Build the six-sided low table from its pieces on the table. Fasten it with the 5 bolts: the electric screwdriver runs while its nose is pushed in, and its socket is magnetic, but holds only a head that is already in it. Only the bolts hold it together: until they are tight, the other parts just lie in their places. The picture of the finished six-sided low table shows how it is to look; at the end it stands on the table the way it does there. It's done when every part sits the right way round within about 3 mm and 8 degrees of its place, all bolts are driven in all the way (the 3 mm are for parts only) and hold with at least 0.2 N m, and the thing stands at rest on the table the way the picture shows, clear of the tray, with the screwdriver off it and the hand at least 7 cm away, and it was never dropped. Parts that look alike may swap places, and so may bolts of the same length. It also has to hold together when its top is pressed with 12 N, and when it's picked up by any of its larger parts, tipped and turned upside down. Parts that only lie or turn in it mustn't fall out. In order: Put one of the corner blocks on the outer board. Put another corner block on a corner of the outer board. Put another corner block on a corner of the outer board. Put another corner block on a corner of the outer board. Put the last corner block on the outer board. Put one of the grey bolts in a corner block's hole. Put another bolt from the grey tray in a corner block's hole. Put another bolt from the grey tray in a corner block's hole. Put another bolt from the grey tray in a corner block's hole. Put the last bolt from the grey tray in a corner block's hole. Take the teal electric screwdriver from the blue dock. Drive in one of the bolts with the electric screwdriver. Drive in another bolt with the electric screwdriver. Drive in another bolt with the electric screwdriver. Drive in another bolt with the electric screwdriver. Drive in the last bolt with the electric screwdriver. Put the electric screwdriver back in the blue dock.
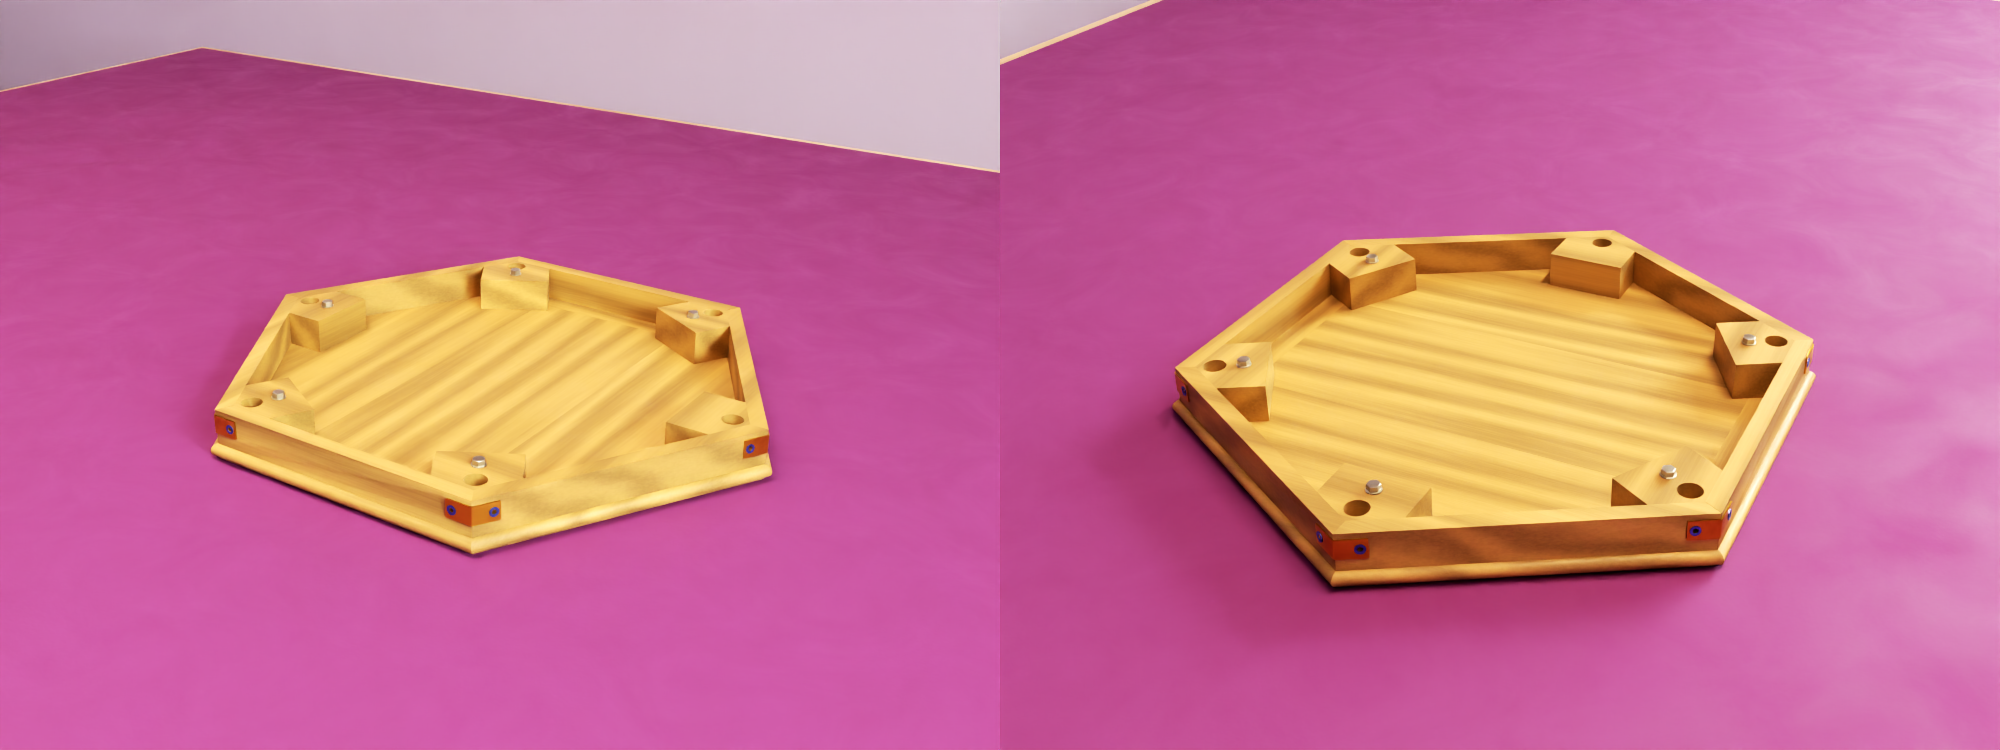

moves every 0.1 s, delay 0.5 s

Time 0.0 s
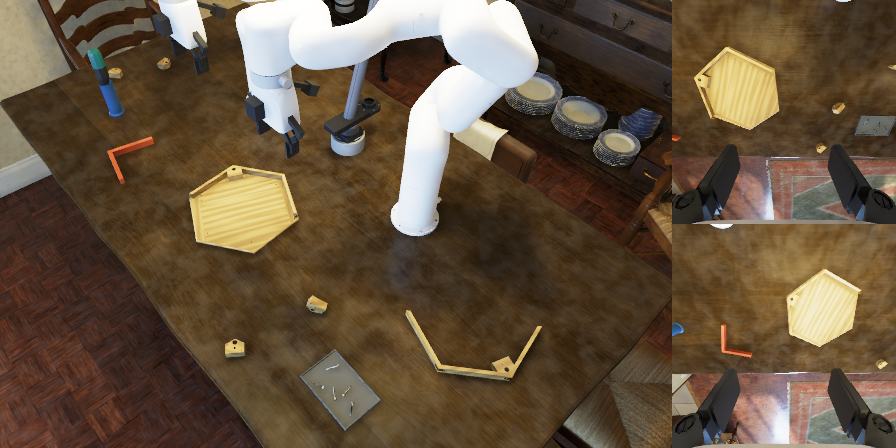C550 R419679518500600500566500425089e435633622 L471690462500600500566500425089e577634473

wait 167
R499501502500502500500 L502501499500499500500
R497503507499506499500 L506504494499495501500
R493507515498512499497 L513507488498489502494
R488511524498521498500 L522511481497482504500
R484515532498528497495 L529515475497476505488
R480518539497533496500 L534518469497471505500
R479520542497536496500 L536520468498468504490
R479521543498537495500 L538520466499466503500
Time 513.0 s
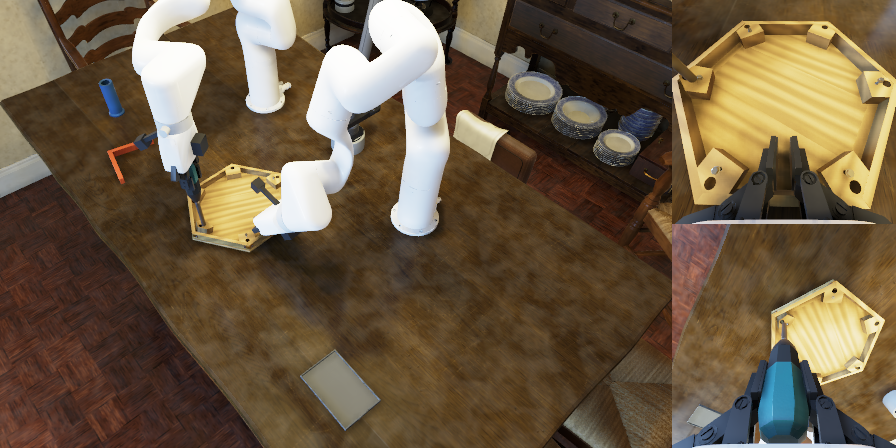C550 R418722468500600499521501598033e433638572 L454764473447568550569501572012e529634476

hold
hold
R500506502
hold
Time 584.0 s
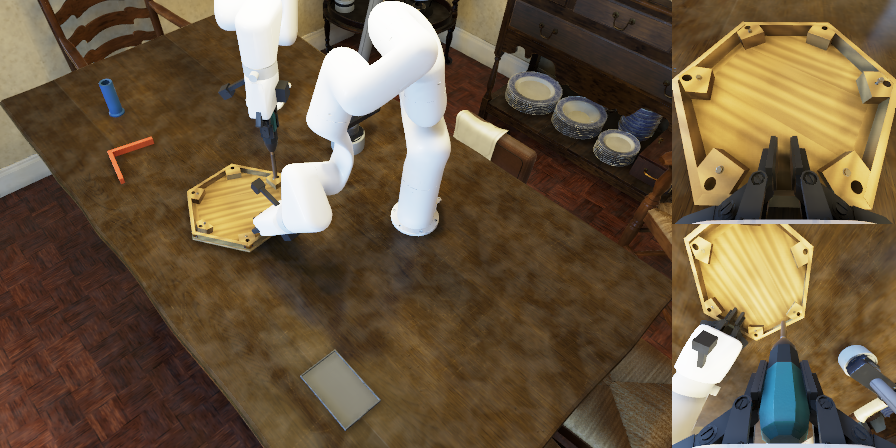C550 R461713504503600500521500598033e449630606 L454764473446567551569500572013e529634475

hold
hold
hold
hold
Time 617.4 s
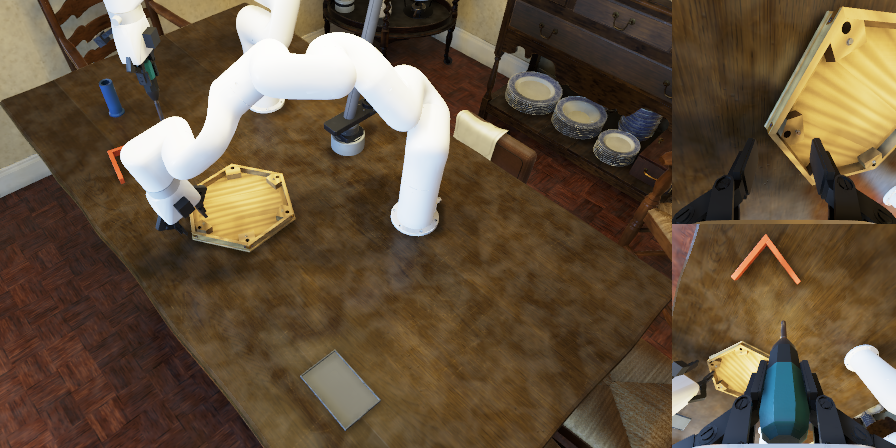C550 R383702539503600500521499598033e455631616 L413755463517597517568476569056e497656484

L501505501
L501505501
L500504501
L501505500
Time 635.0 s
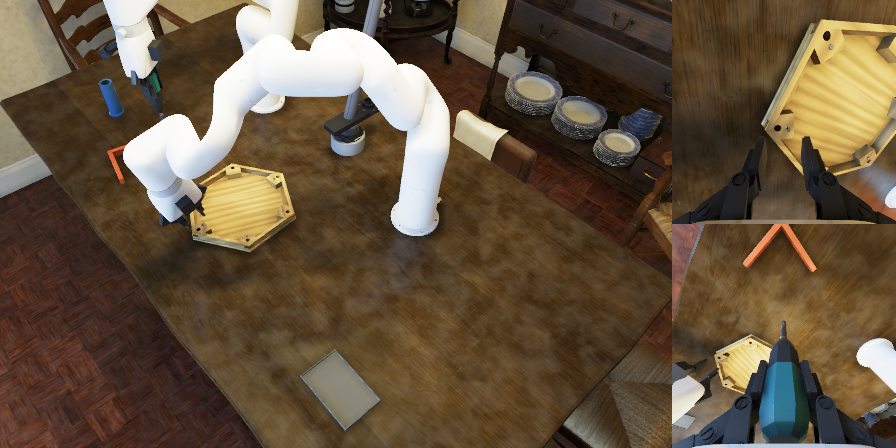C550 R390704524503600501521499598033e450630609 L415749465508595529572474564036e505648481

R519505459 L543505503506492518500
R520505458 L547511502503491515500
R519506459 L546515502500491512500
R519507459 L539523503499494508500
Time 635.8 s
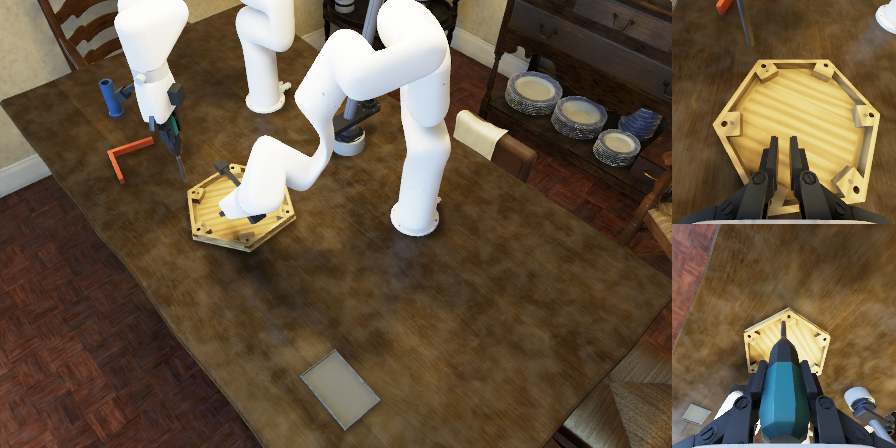C550 R407709489503600500521499598033e438632588 L444748471455571555574495567012e538632476

R505515488
R500510497
R499504500
hold
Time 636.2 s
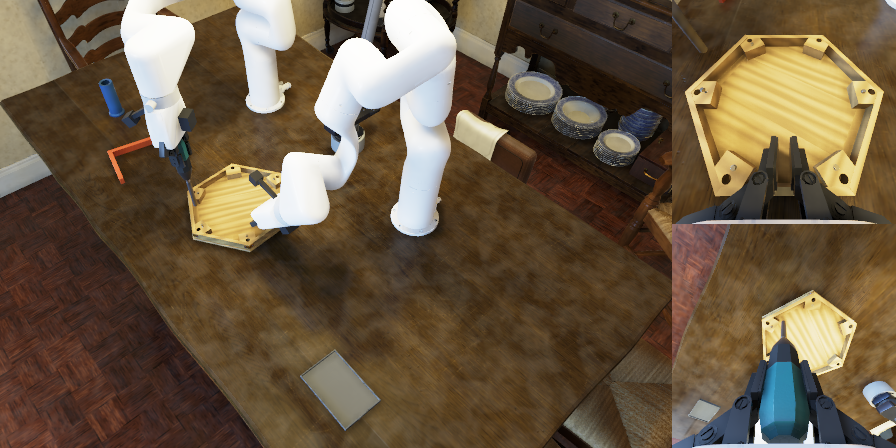C550 R414713474503600500521499598033e434636578 L454759473448568552571500571012e535632475

hold
hold
hold
hold
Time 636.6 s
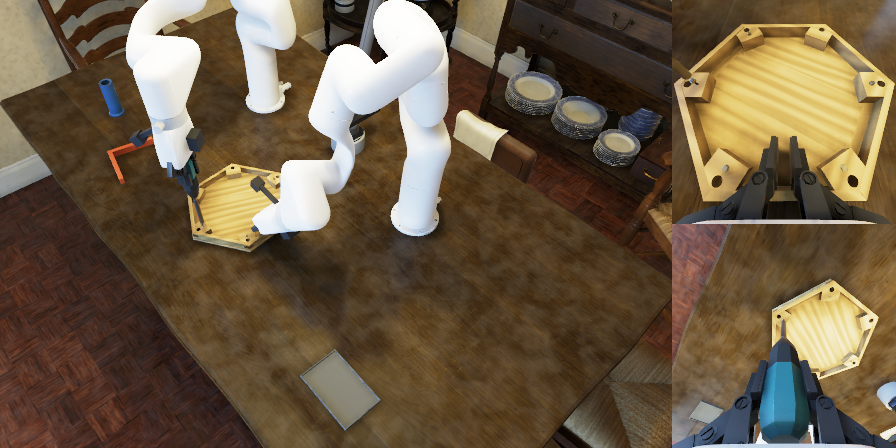C550 R418719467503600500521500598033e432639571 L454762472448568552571500571012e531634475

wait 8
L500501500
L500504500
L500506500
L500507500
L500507500
L501508501
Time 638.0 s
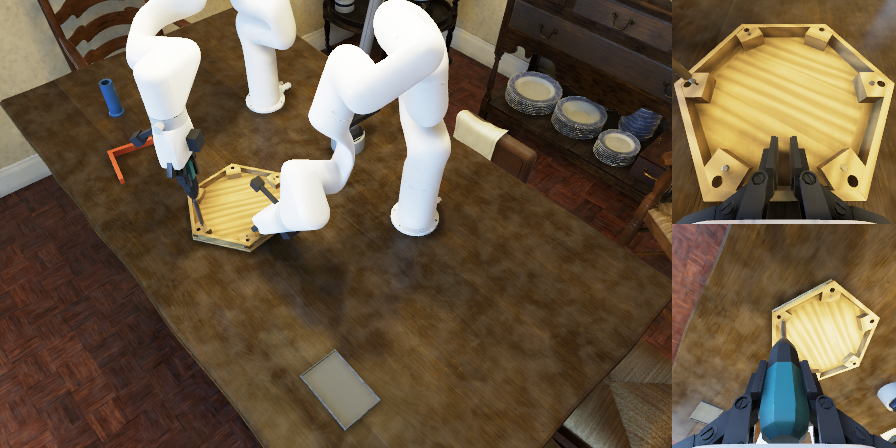C550 R417719467503600500521500598033e432639571 L454762472448568552571500571012e531634475

hold
hold
L501507501
L501506501
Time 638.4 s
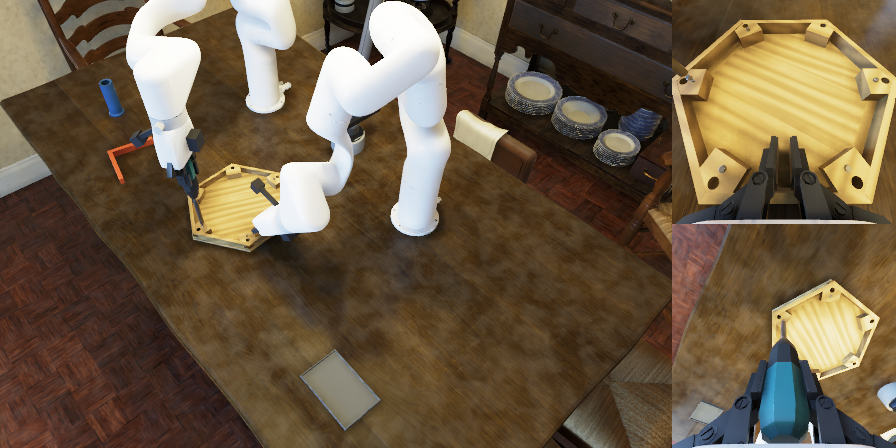C550 R417719467503600500521500598033e432639571 L454764472448568552571500571012e529634474

hold
hold
hold
hold
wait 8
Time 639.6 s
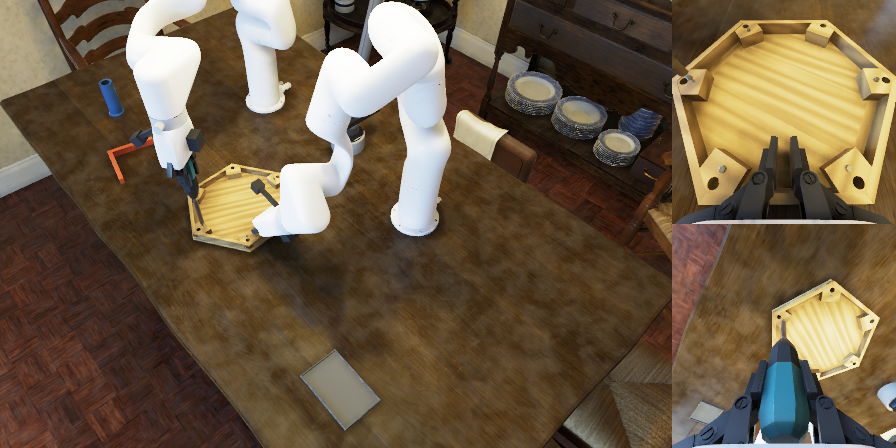C550 R417719467503600500521500598033e432639571 L454764472448568552571500571012e529635474

hold
hold
hold
hold
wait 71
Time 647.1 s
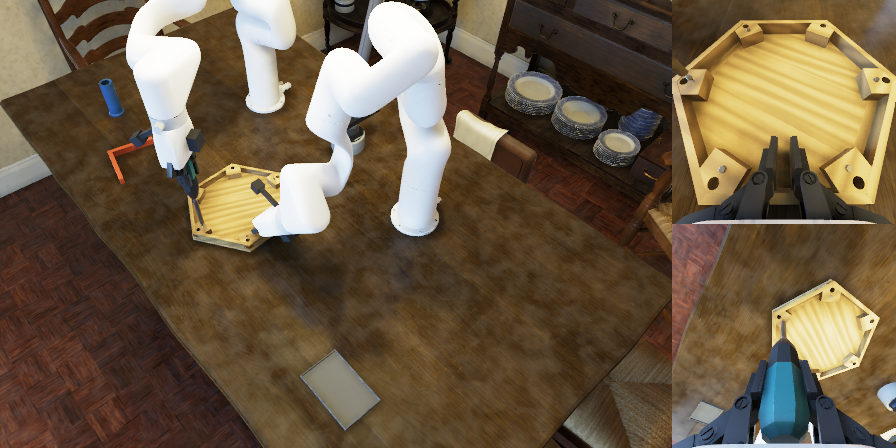C550 R417719467503600500521500598033e432639571 L454764472448568552571500571012e529635474

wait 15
R500500500
R500502500
R499503500
R499503500
R499502500
R500502501
R500502501
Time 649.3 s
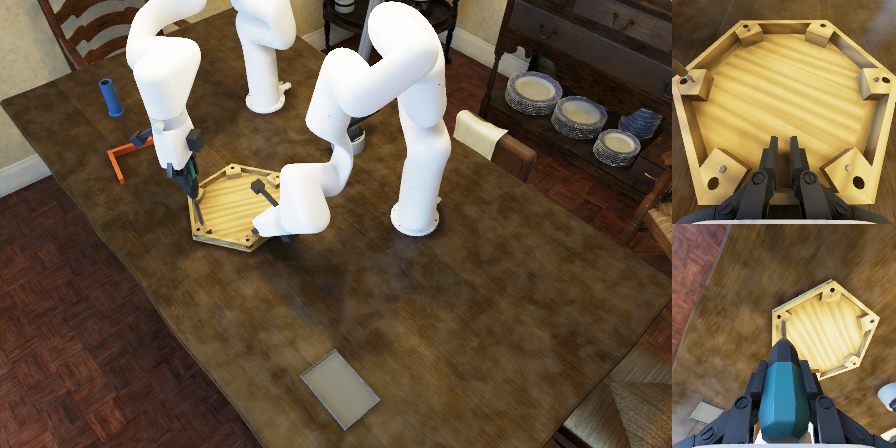C550 R417719467503600500521500598033e432639571 L454764472448568552571500571012e529635474

R501503501
R501504501
R501505501
R500506501
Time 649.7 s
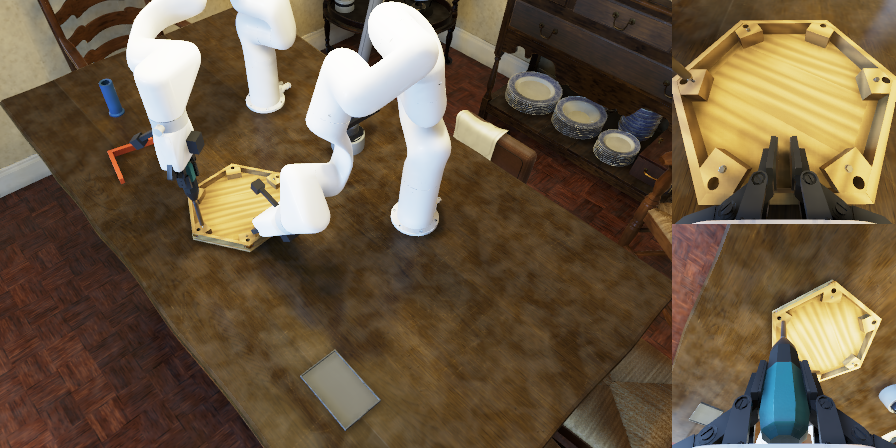C550 R417720467503600500521500598033e432639571 L454764472448568552571500571012e529635474

R500507501
R500507502
hold
hold
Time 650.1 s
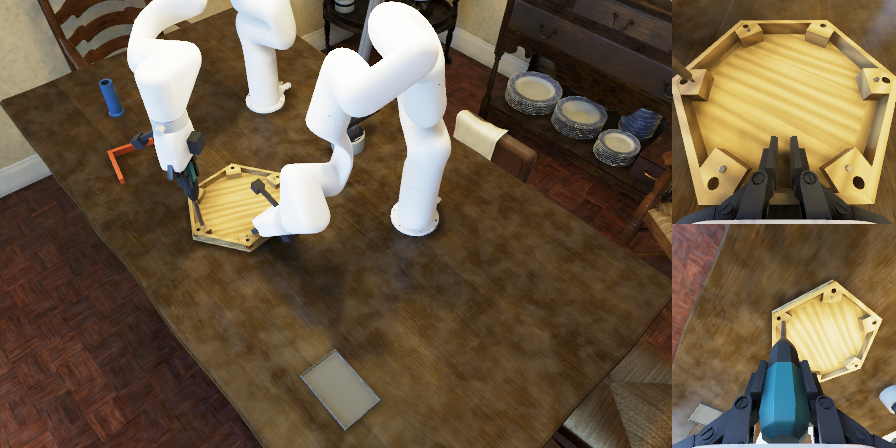C550 R417721467502600499521500598033e432639571 L454764472448568552571500571012e529635474

hold
hold
Re504500498
hold
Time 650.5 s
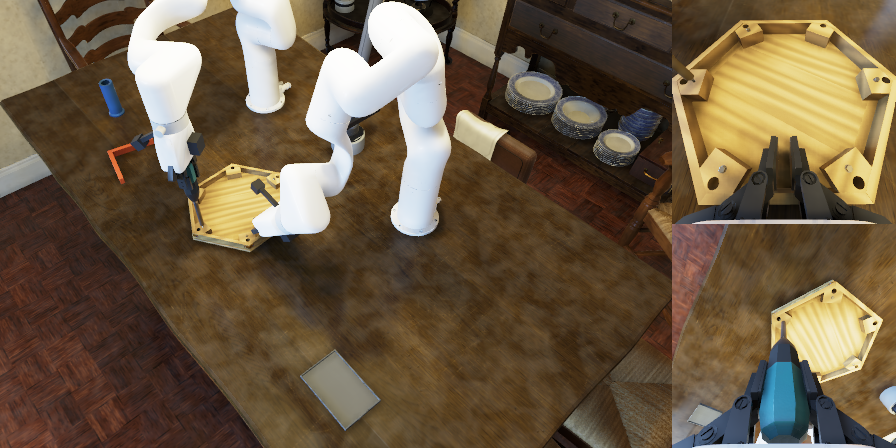C550 R417721468502600499521500598033e432639571 L454764472448568552571500571012e529635474

R501505501
hold
hold
R500506501
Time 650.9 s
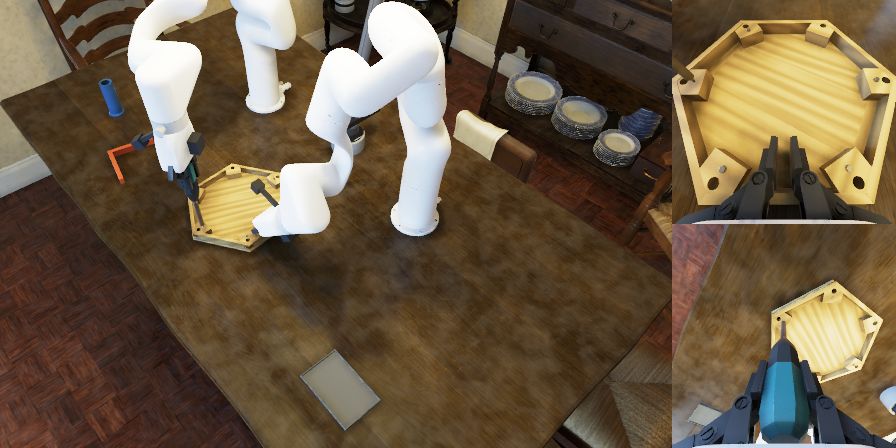C550 R417721468503600499521500598033e433639571 L454764472448568552571500571012e529635474

hold
hold
hold
hold
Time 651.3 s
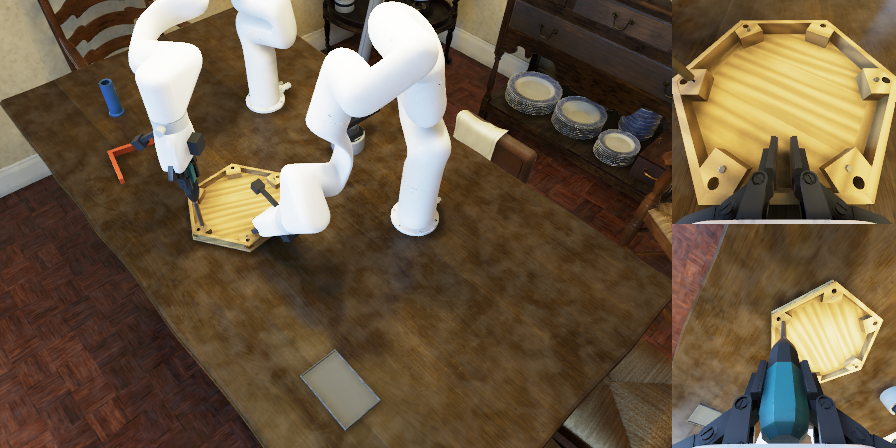C550 R417721468502600499521500598033e433639571 L454764472448568552571500571012e529635474

hold
R501506501
hold
hold
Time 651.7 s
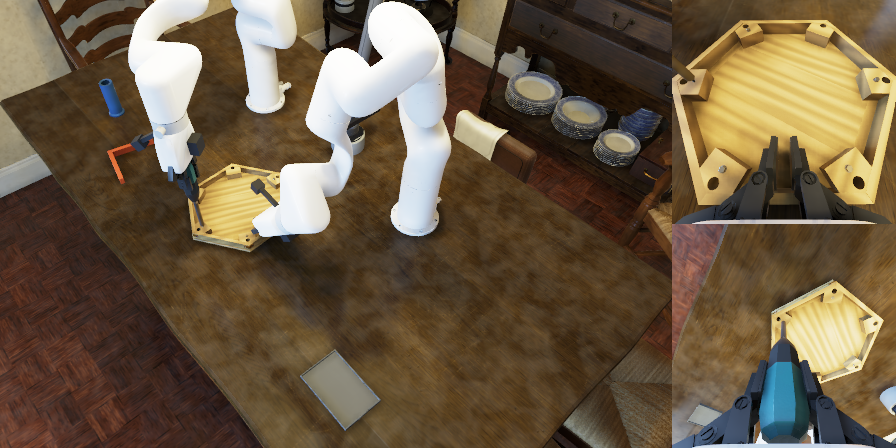C550 R417722468503600499521500598033e433639571 L454764472448568552571500571012e529635474

hold
hold
hold
R500506501
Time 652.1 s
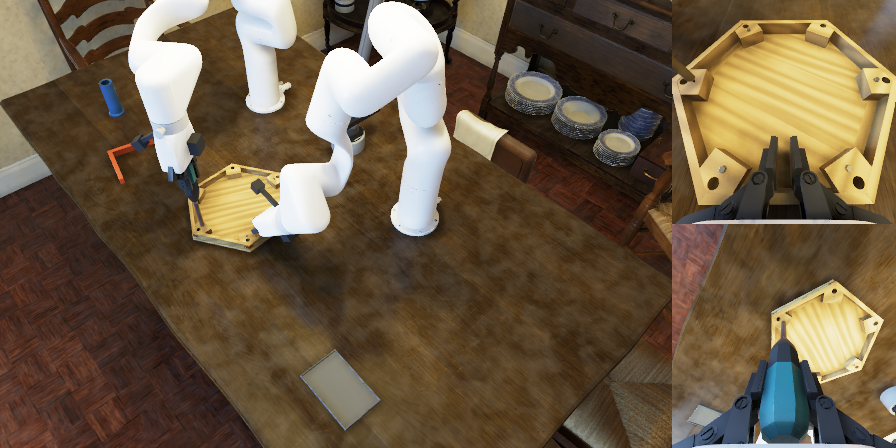C550 R417722468502600499521500598033e433639571 L454764472448568552571500571012e529635474

hold
hold
hold
hold
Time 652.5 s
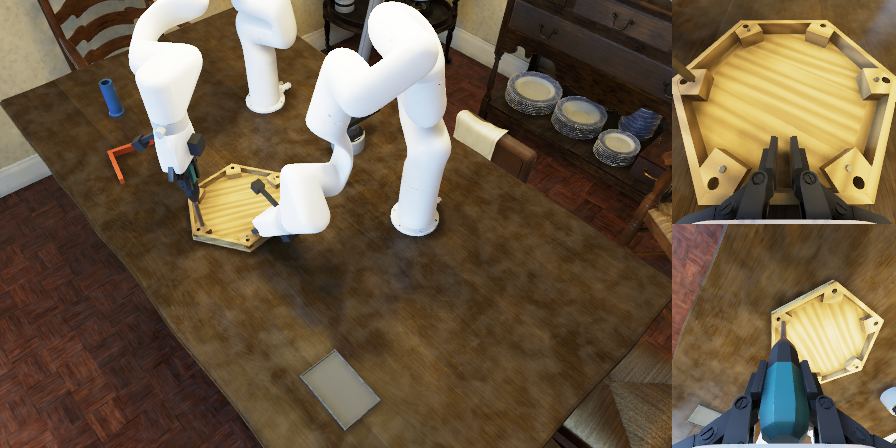C550 R417722468502600499521500598033e433639571 L454764472448568552571500571012e529635474

R501506501
hold
hold
hold
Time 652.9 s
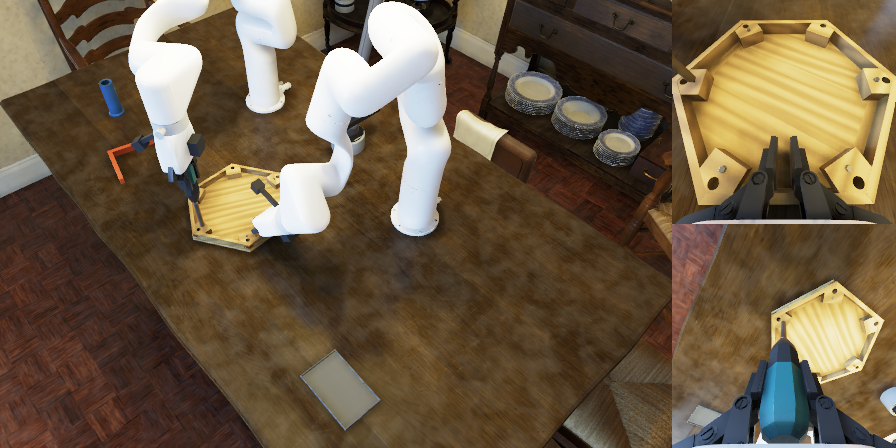C550 R417722468503600499521500598033e433639571 L454764472448568552571500571012e529635474

hold
hold
R500506501
hold
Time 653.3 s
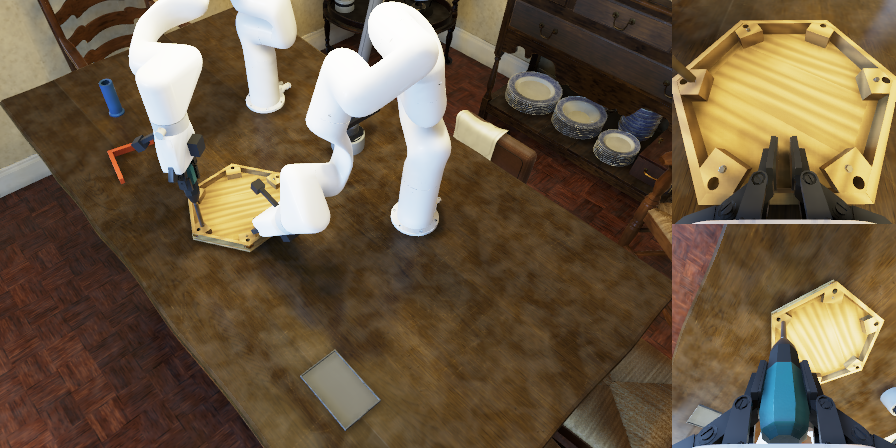C550 R417722468502600500521500598033e433639571 L454764472448568552571500571012e529635474

hold
hold
hold
hold
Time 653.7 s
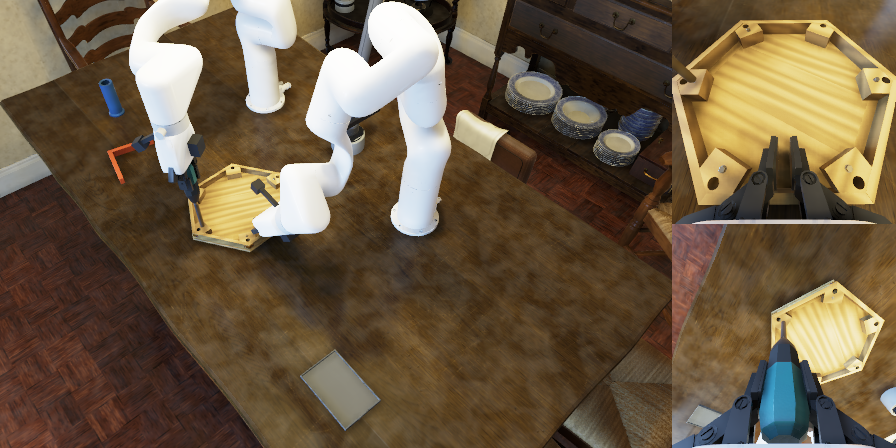C550 R417722468502600500521500598033e433639571 L454764472448568552571500571012e529635474

Re504500499
hold
R501505501
hold
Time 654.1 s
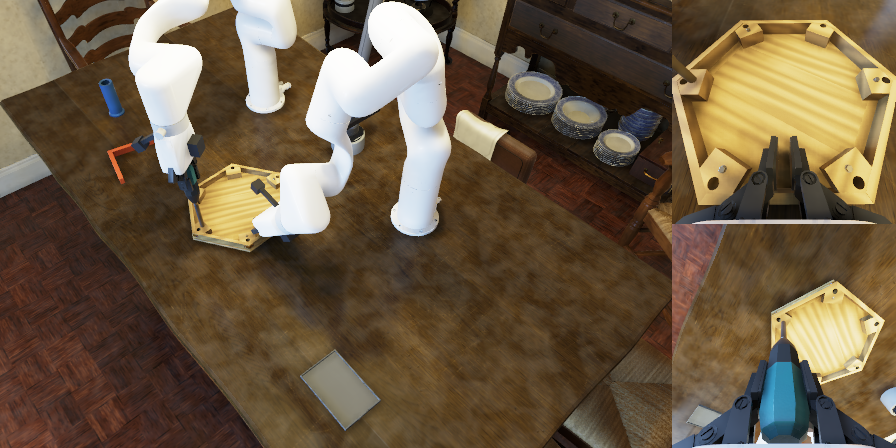C550 R417723468503600500521500598033e433639571 L454764472448568552571500571012e529635474

hold
R500506501
hold
hold
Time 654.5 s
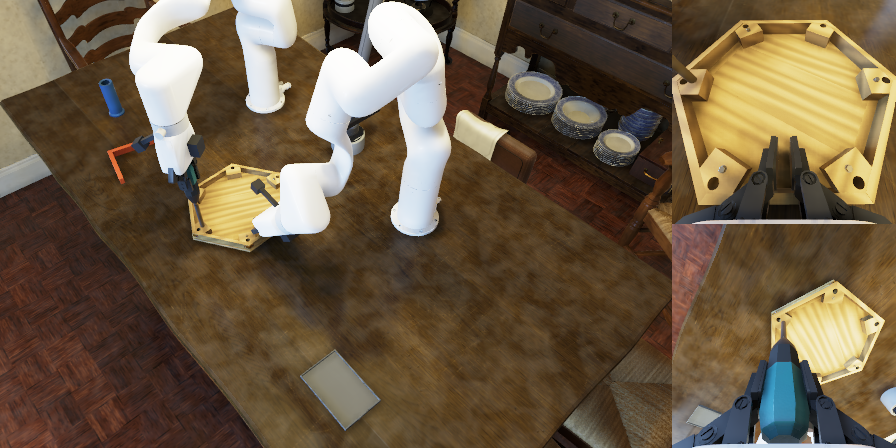C550 R417723468502600500521500598033e434639571 L454764472448568552571500571012e529635474

hold
hold
hold
hold
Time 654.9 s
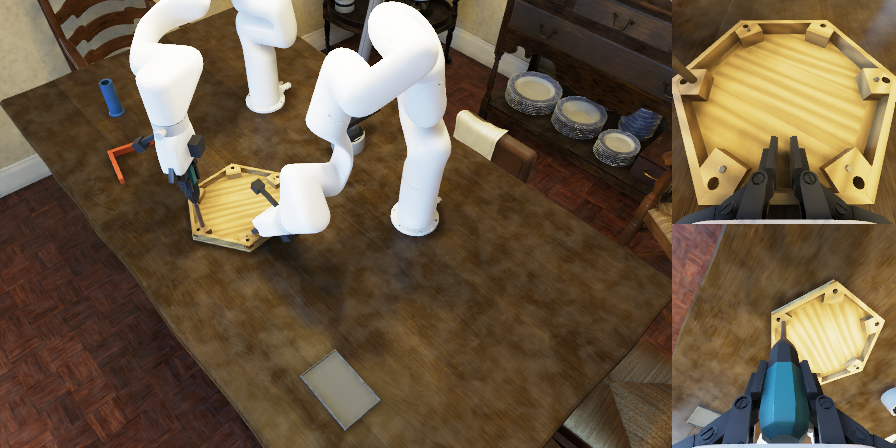C550 R417723467502600500521500598033e434639570 L454764472448568552571500571012e529635474

R500506501
hold
hold
hold
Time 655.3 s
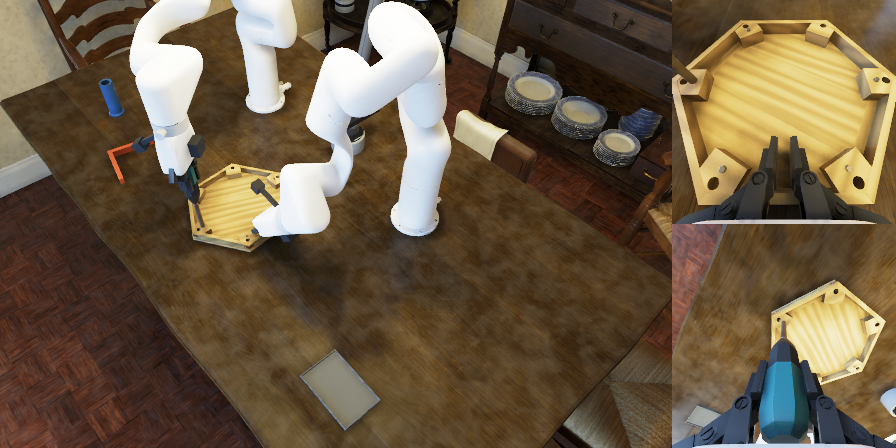C550 R417723467502600499520500598033e434639571 L454764472448568552571500571012e529635474

hold
hold
hold
hold
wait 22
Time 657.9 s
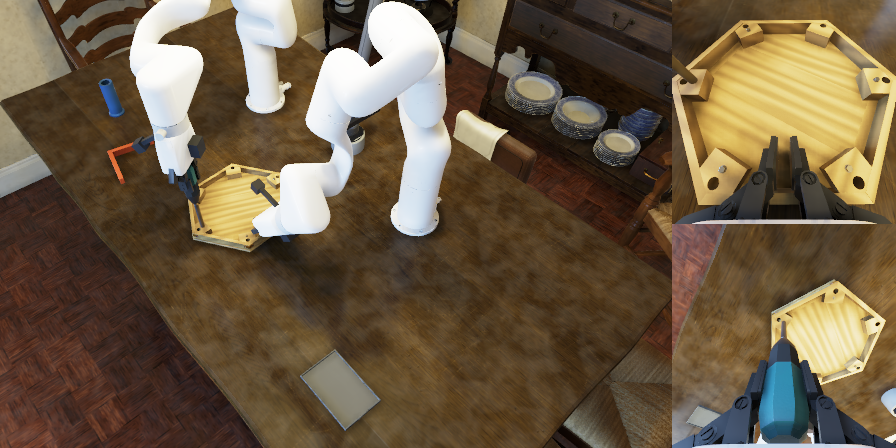C550 R417723467503600500521500598033e434639570 L454764472448568552571500571012e529635474

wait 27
R500501502
R500495502
R500489502
R500484501
R500481499
R500484499
R500489500
R500494500
hold
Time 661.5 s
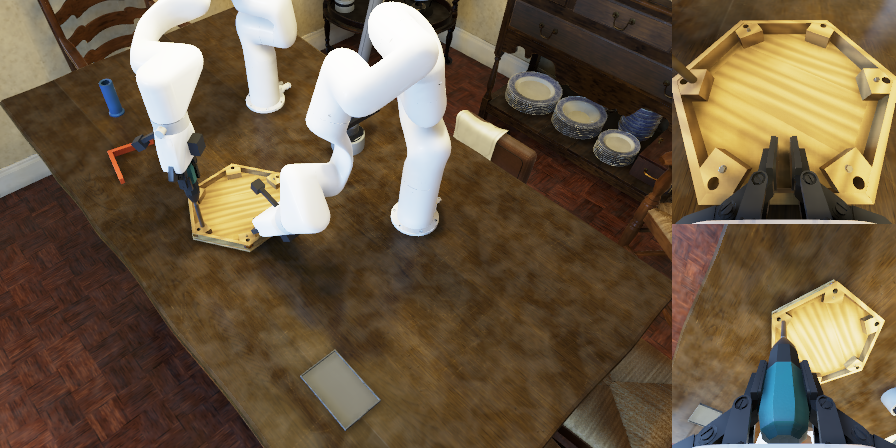C550 R417721468503600499521500598033e434638572 L454764472448568552571500571012e529635474

hold
hold
hold
hold
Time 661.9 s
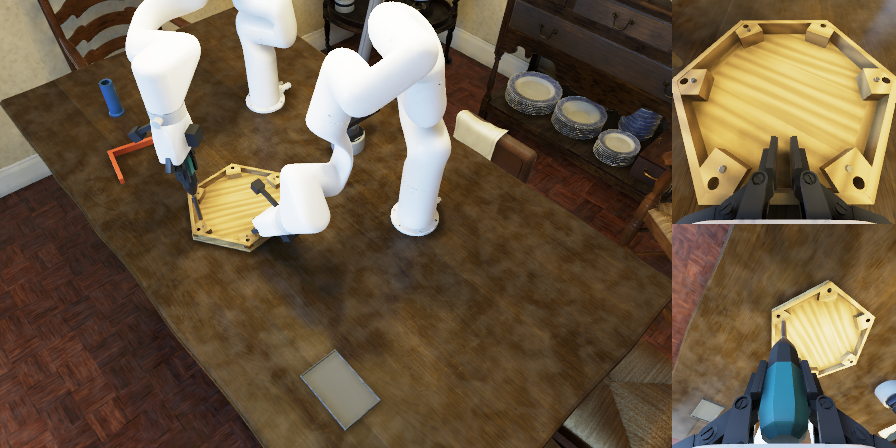C550 R417715468503600500521500598033e435638572 L454764472448568552571500571012e529635474

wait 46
R497498504 L501500501
R492497511 L501491501500499499506
R483494522 L505478496
R476492532 L512466487499500501516
R471491539 L522465477499500500500
R470491541 L528469472500501500510
R469492543 L532471467
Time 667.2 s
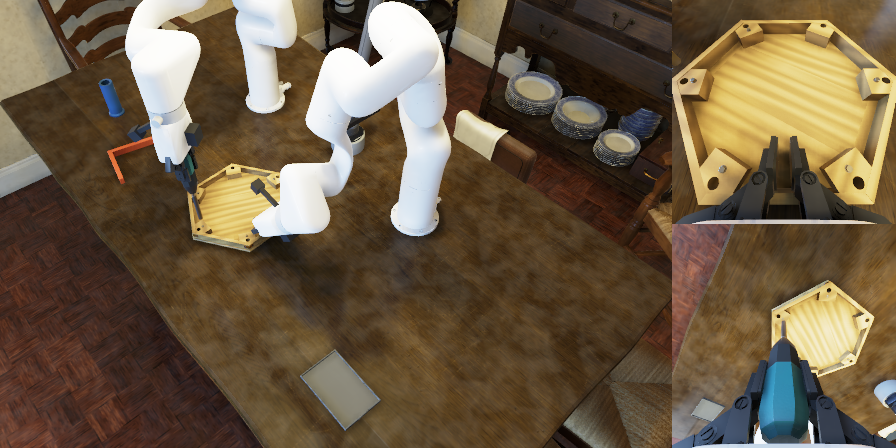C550 R417715469503600500521500598033e435637574 L454764472448568552571500571012e530634475

R468491545 L534470465501500499506
R468492545 L532471466e536502513
R469491543 L530474470
R469492544 L526478475
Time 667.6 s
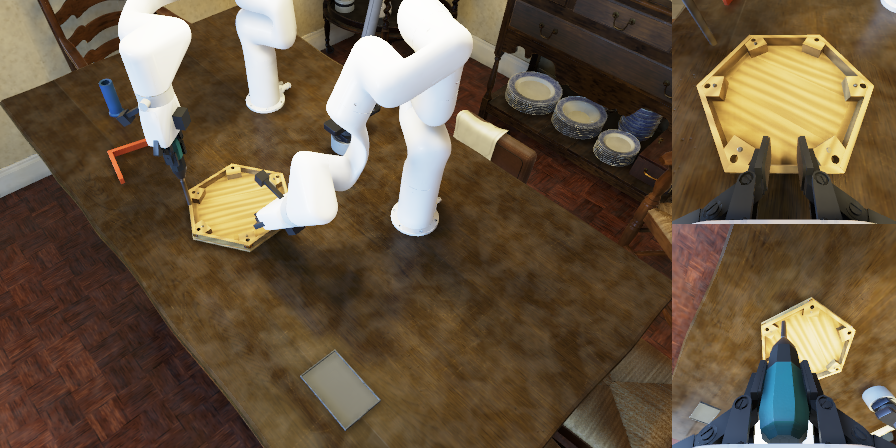C550 R406712483502600499521500598033e437633585 L460751466448568551570501571030e550630475

R469491543 L519483482
R469492543 L511491491
R468492544 L504495495500501500500
R468492544
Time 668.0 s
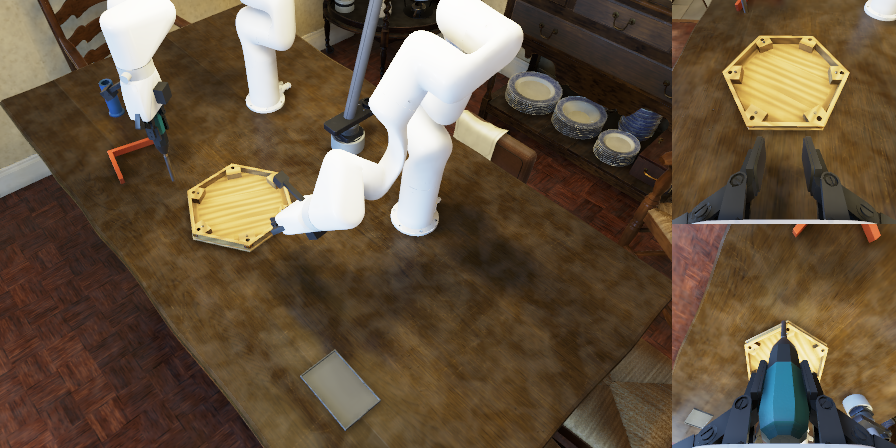C550 R393709501503600499521500598033e440630596 L474739453448568551570500572040e566631480

R470492542
R469492542
R468492544
R468492543
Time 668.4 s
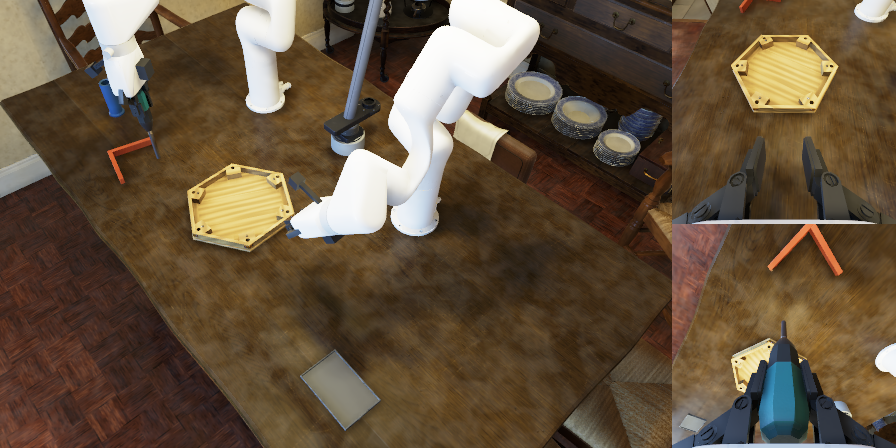C550 R380706519503600499521500598033e443630604 L481733446448568551570500571040e569632482

R469491543
R468491544
R469493543
R468492543
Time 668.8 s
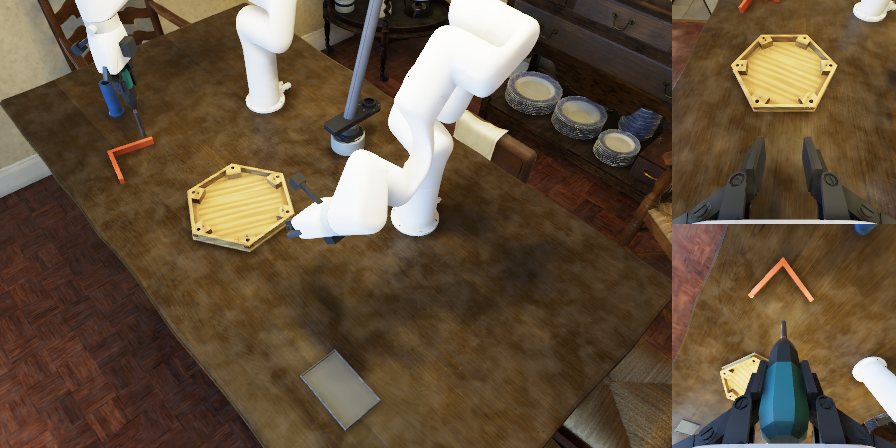C550 R368704535502600500521500598033e445630607 L481733446448568551570500571040e569631482

R468491545
R468491544
R469491543
R470492542
